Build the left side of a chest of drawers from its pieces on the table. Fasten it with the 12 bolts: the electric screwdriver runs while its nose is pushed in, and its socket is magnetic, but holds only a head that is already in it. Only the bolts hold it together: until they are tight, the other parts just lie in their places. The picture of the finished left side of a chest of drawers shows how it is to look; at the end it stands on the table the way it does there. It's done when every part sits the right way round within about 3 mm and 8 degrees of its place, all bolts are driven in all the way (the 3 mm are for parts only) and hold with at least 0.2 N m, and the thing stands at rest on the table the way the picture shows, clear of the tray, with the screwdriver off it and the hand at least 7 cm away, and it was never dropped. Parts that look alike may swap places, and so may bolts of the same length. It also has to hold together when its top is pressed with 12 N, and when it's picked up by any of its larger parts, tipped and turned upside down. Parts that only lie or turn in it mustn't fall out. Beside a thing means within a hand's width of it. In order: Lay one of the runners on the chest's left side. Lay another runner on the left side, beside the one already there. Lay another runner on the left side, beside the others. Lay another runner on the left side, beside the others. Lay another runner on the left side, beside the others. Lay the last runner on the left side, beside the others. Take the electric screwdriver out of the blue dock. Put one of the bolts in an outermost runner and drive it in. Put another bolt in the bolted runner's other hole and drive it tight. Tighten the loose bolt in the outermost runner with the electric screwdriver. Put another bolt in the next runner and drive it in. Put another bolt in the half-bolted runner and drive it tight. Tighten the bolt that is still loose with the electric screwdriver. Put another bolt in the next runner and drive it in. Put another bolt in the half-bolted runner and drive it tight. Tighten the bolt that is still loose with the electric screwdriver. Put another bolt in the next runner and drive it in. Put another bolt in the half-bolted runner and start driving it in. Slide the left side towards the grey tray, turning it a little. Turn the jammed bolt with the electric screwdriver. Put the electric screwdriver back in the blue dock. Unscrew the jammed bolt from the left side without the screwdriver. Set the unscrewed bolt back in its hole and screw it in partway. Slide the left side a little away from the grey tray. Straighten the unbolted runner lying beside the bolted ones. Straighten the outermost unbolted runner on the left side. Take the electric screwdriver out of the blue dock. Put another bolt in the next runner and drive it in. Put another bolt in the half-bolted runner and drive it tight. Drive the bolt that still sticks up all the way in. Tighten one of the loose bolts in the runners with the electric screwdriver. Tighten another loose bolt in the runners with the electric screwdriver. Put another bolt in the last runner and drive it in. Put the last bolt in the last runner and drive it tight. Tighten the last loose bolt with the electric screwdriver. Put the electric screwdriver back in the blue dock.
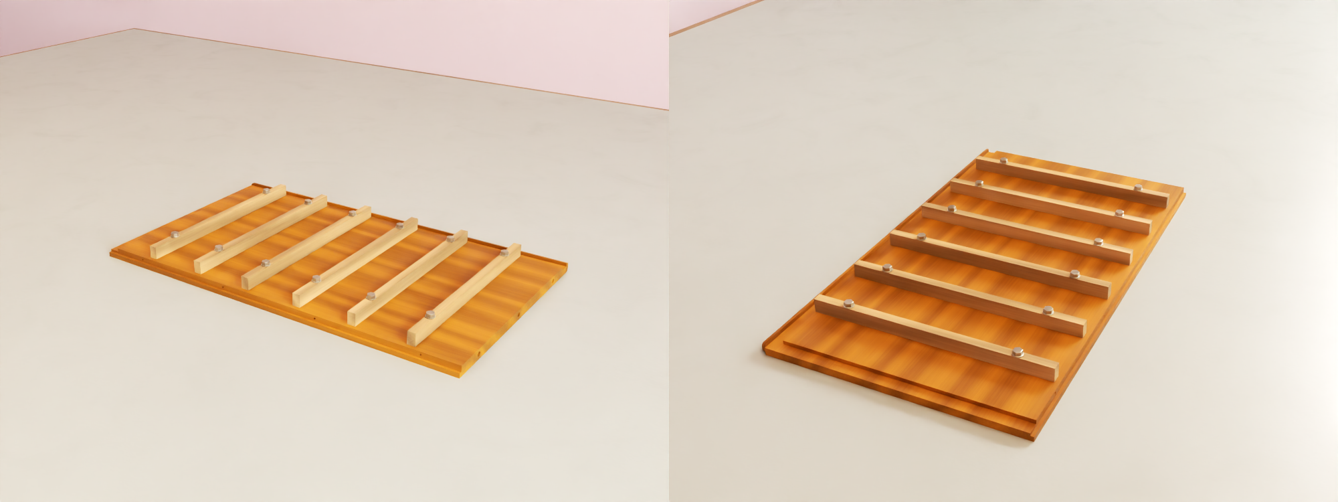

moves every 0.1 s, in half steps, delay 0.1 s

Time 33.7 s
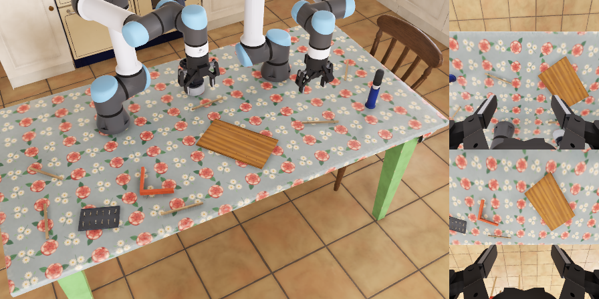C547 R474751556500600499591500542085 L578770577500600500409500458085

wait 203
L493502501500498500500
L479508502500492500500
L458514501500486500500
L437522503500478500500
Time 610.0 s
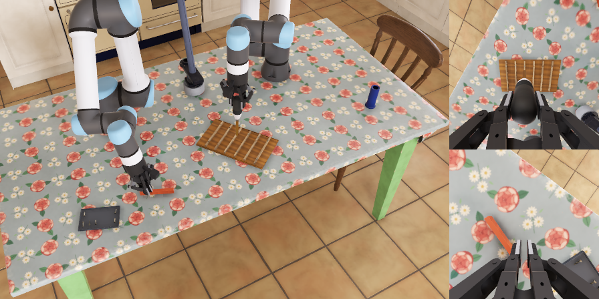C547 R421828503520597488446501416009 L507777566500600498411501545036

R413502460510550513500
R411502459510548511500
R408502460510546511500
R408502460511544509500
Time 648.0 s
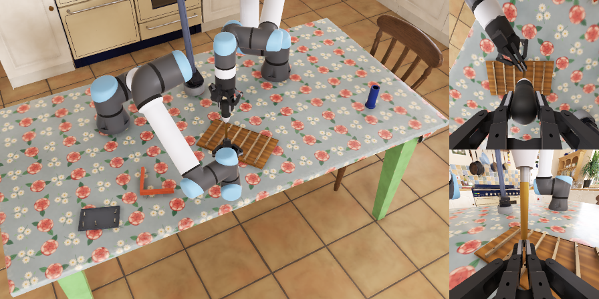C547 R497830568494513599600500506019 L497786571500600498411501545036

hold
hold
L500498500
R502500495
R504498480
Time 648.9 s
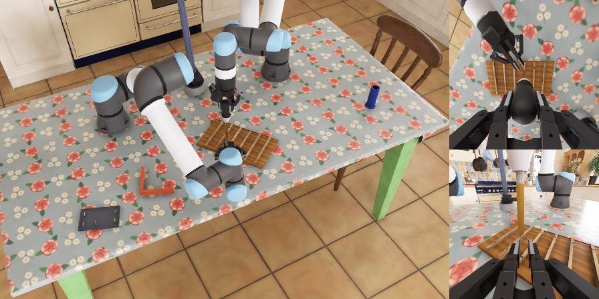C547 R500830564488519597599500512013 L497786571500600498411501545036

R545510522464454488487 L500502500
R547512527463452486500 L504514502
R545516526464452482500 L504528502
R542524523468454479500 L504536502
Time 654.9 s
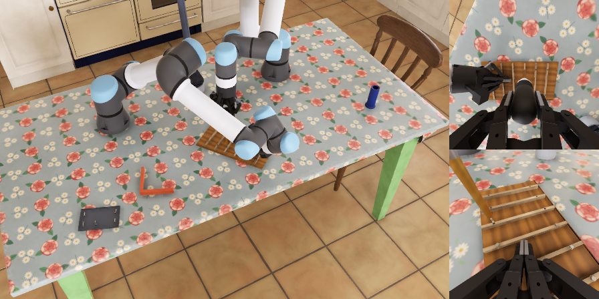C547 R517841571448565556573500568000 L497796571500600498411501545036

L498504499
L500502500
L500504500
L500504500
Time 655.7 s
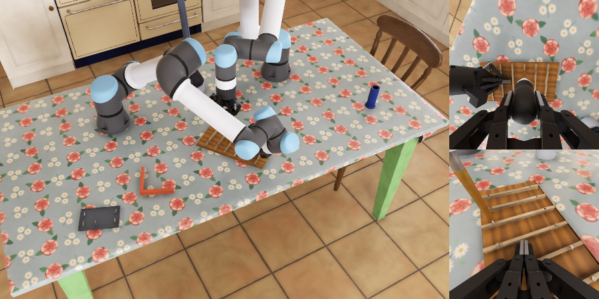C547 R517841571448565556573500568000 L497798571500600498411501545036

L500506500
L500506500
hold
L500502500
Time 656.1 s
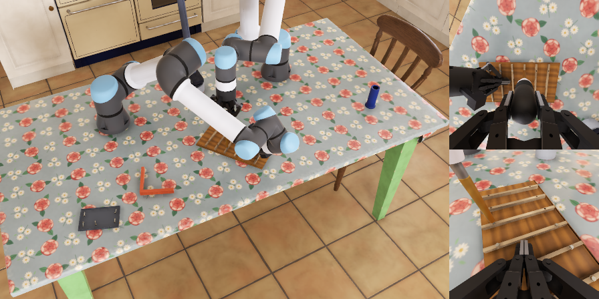C547 R517841571448565556573500568000 L497800571500600498411501545036

hold
L501500498
L501502498
L503502499
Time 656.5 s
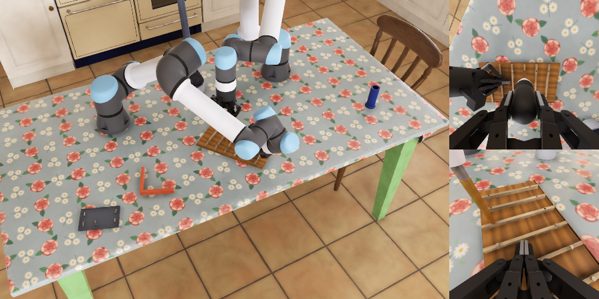C547 R517841571448565556573500568000 L497800571500600498411501545036

hold
L502500501
L501500503
hold
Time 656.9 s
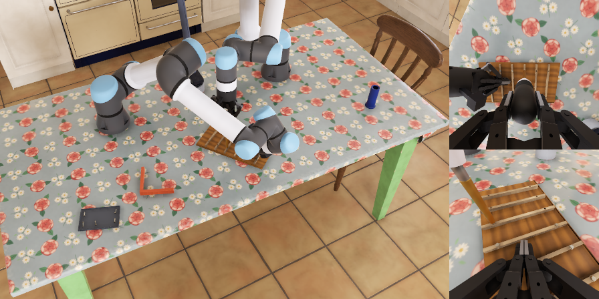C547 R517841571448565556573500568000 L497800571500600498411501545036

L499500502
L497500501
hold
L496500498
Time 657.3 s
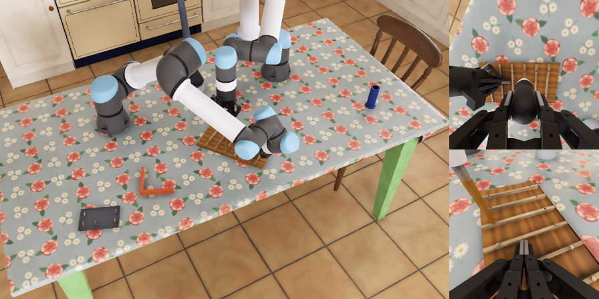C547 R517841571448565556573500568000 L497800571500600498411501545036

L499500497
L500500496
L503500497
hold
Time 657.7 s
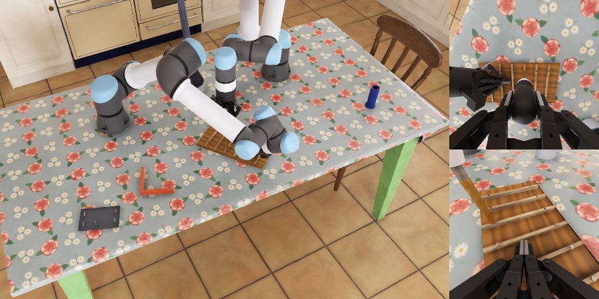C547 R517841571448565556573500568000 L497800571501600499411501545036

L502500501
L499500502
L499500502
hold
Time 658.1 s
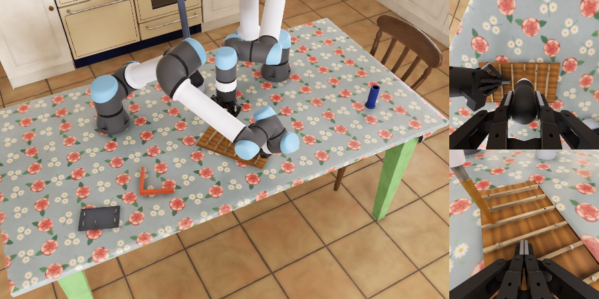C547 R517841571448565556573500568000 L497800571500600498411501545036

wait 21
L500504500
L500506500
L500508500
L500508500
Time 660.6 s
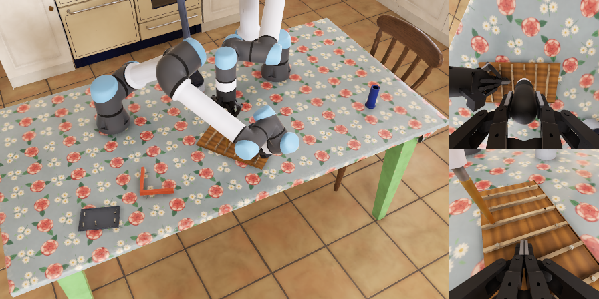C547 R517841571448565556573500568000 L497800571500600498411501545036

L500508500
L500508500
hold
L500508500
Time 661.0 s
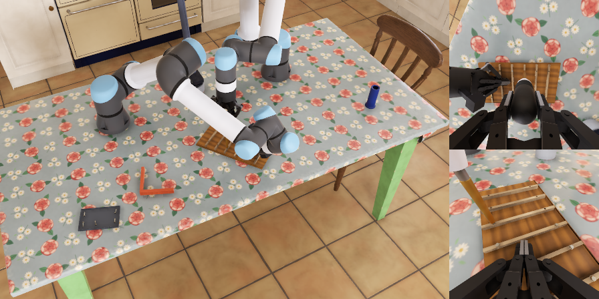C547 R517841571448565556573500568000 L497801571500600498411501545036

L500510500
hold
hold
hold
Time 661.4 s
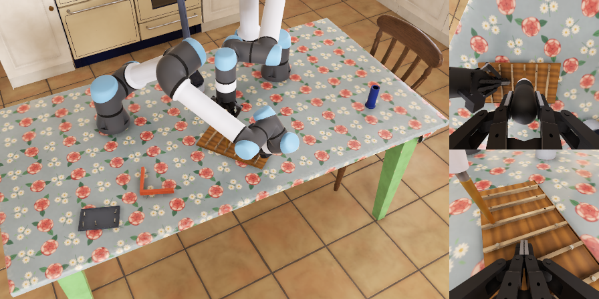C547 R517841571448565556573500568000 L497801571500600498411501545036

L500508500
hold
hold
hold
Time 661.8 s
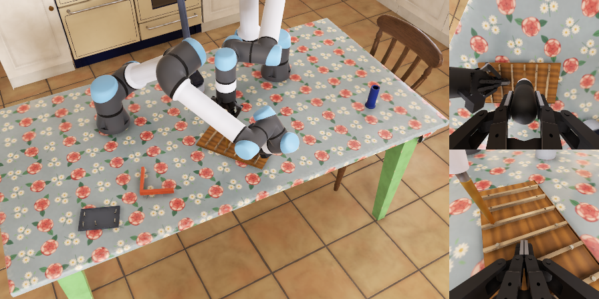C547 R517841571448565556573500568000 L497801571500600498411501545036

hold
hold
hold
hold
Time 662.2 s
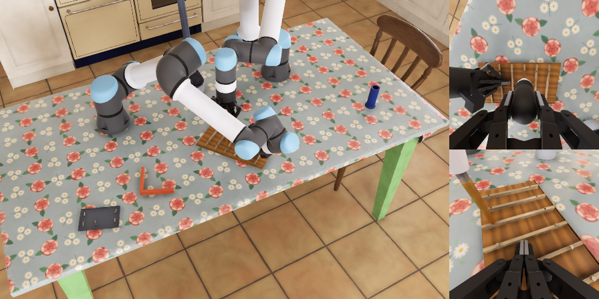C547 R517841571448565556573500568000 L497801571500600498411501545036

hold
hold
hold
hold
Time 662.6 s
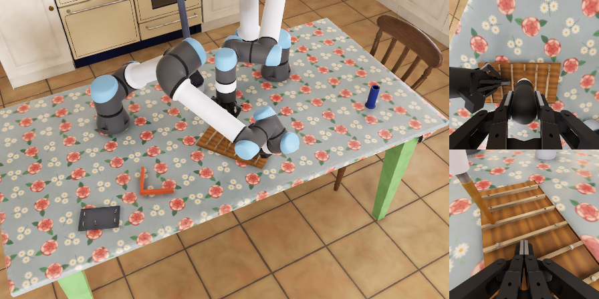C547 R517841571448565556573500568000 L497801571500600498411501545036

hold
hold
hold
hold
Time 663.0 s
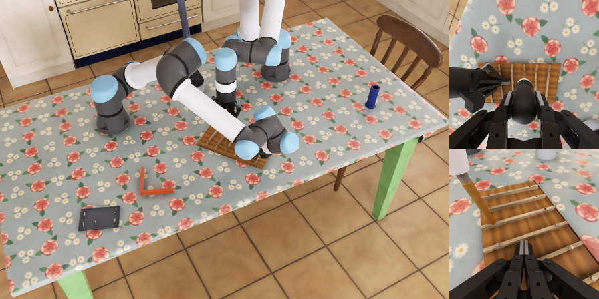C547 R517841571448565556573500568000 L497801571500600498411501545036

hold
hold
hold
hold
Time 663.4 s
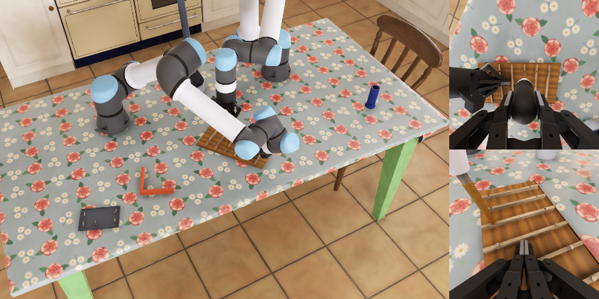C547 R517841571448565556573500568000 L497801571500600498411501545036

hold
hold
hold
hold
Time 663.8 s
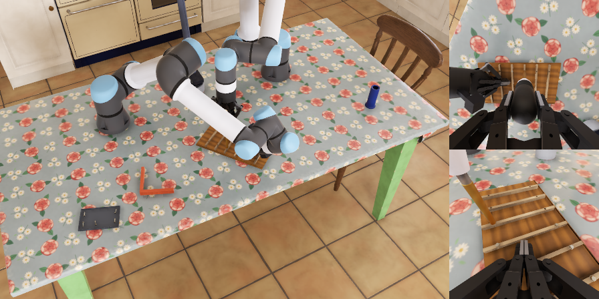C547 R517841571448565556573500568000 L497801571500600498411501545036

hold
hold
hold
hold
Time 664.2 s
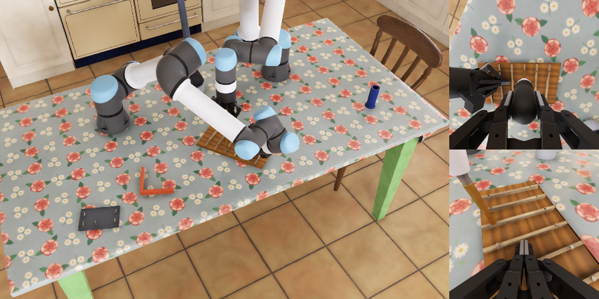C547 R517841571448565556573500568000 L497801571500600498411501545036

hold
hold
hold
hold
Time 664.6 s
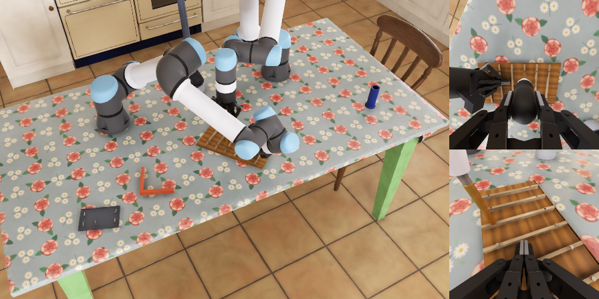C547 R517841571448565556573500568000 L497801571500600498411501545036

hold
hold
hold
hold
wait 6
